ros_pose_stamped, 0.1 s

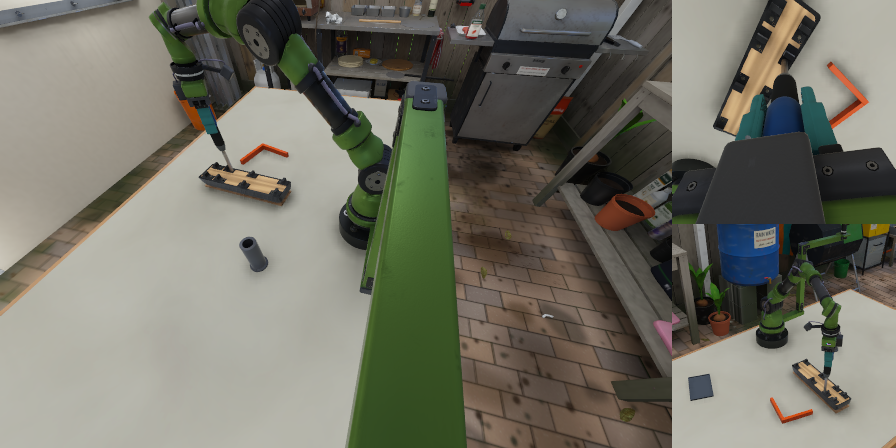R 491 -100 209, 4 3 -100, 59 -81 0, 35. Camera -3 427 540, 14 -60 -78, -97 -23 0
pose: {position: {x: 0.4915, y: -0.1000, z: 0.2086}, orientation: {x: -0.951, y: -0.309, z: -0.024, w: 0.006}}
gripper: {position: 0.0346}

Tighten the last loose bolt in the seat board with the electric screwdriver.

pose: {position: {x: 0.4919, y: -0.0999, z: 0.2052}, orientation: {x: -0.951, y: -0.310, z: -0.026, w: 0.005}}
gripper: {position: 0.0000}
